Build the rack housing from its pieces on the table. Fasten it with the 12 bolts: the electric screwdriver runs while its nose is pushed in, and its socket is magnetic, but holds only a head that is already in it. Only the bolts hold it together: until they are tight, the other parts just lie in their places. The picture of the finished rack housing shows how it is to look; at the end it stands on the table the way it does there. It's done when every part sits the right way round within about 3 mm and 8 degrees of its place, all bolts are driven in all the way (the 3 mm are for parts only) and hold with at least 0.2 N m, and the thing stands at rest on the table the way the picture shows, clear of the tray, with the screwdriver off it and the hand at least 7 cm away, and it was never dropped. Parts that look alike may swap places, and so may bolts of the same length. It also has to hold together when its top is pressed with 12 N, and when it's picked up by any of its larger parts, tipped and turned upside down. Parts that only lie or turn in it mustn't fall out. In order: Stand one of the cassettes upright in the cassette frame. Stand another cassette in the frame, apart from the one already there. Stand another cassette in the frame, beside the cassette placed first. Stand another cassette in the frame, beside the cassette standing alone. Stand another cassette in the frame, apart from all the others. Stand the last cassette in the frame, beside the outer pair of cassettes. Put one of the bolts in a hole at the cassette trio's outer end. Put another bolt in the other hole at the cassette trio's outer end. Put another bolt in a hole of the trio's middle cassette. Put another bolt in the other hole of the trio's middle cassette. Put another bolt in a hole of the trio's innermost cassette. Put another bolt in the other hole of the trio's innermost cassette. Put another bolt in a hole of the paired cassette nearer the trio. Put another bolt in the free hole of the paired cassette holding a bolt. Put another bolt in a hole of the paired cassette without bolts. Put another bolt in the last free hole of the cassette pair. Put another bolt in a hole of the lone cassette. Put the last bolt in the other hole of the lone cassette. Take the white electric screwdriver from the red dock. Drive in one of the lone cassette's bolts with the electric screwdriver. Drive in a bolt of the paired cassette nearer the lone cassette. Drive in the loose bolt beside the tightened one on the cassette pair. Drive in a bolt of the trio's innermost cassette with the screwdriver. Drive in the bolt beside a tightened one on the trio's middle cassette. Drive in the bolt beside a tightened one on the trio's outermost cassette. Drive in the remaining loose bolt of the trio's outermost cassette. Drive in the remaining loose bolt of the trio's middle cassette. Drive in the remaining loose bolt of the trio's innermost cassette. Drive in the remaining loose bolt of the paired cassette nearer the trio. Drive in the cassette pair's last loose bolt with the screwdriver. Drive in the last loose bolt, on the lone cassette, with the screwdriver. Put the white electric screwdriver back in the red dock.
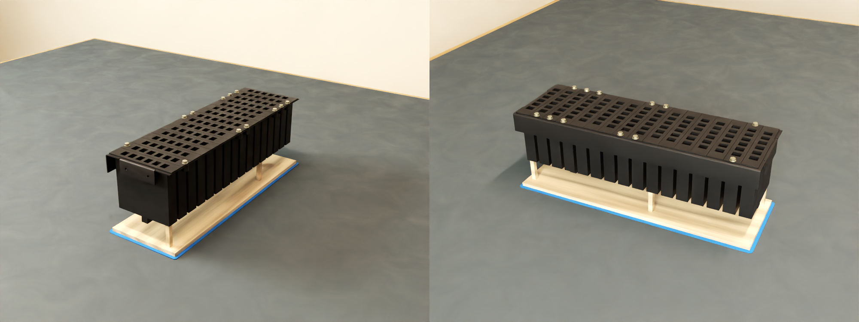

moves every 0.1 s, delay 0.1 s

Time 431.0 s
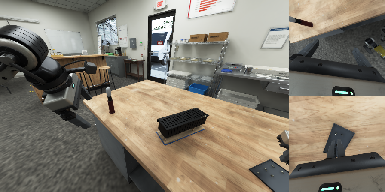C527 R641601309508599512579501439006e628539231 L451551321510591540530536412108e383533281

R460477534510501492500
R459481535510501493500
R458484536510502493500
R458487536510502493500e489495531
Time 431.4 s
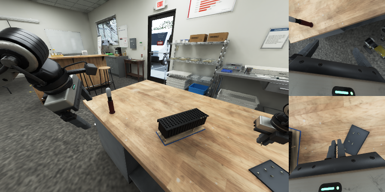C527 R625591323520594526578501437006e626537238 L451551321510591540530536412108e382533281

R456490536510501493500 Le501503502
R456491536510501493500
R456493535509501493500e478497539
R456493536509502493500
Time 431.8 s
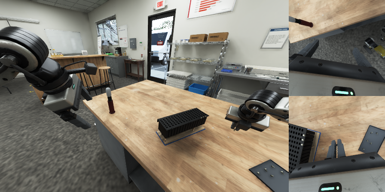C527 R606586338530587539576502435006e620536252 L451551321510591540530536412108e383533282

R456495536510502493500
R457496536510501493500
R458498535510501493500
R458499536511502492500
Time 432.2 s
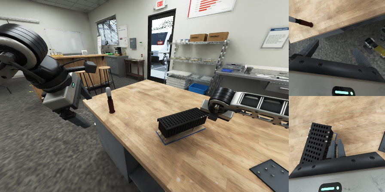C527 R588583353540577549575503434006e608535269 L451550321510591540530536412108e383533282

R458502535512502491500
R459504534513502490500
R464504530513501491500
R471505524512501492500e459508517
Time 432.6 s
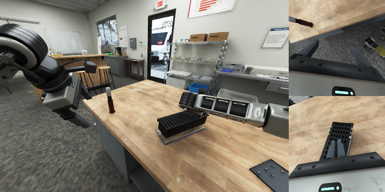C527 R570583368551562559573505432006e589538283 L451550321510591540530536412108e383533282

R479507518510501493500 Le499498498
R485508512507501494500e473501509
R493508506 Le501504502
R498500503502500499500
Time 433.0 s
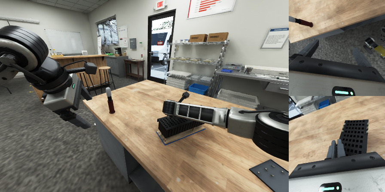C527 R560585376558548566573507432006e574540289 L451549321510591540530536412108e383532282

R500502500
hold
hold
hold
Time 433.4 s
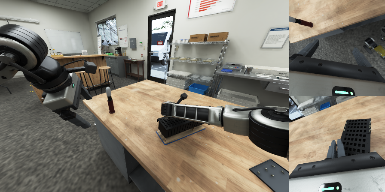C527 R559587377558546567573508432006e572540289 L451550321510591540530536412108e383532281

hold
hold
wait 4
R500502500
R499504500
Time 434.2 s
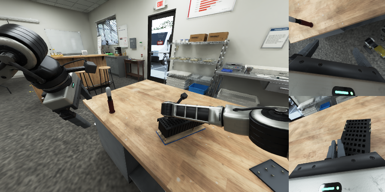C527 R559587377558546567573508432006e572540289 L451550321510591540530536412108e383532281

R499504500
R500503500
R500503500e497498501
R500503500
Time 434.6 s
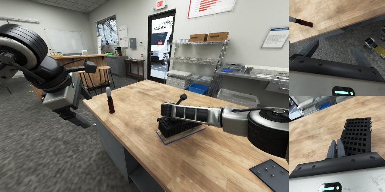C527 R559589377558546567573508432006e572541289 L451550321510591540530536412108e383532282

hold
hold
hold
R501500499
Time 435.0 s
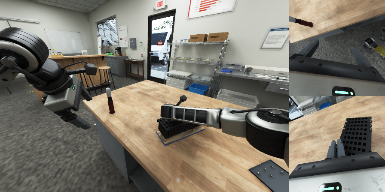C527 R559590377558546567573508432006e571541289 L451551321510591540530536412108e382533281

R502500500
hold
R501500501
R500500501
hold
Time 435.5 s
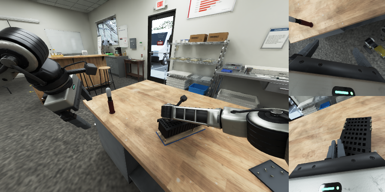C527 R559590377558546567573508432006e572541289 L451551321510591540530536412108e382533281

R499501501
R498501501
R498501500
R499501499500500500500
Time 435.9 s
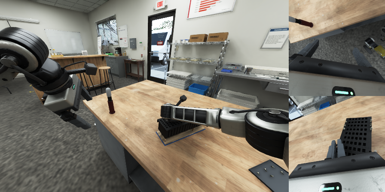C527 R559590377559546567572508431006e571542290 L451551321510591540530536412108e382533281

hold
R501500499
R502500499
R502500500
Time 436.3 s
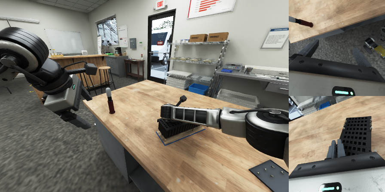C527 R559591377558546567573508432006e571542289 L451551321510591540530536412108e382533281

R502500501
R500501501
R499502501
hold
